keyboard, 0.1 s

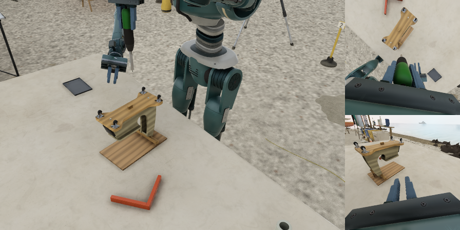R -260 639 1113, 0 34 -94, -97 -23 -8, 15. L -156 365 1011, -3 99 -13, -95 1 31, 34. Base. Camera 800, 0 60 80, 100 0 0

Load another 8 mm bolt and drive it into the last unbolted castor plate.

R> a1 w1 i2 e1 L> d3 r1 s4 x34
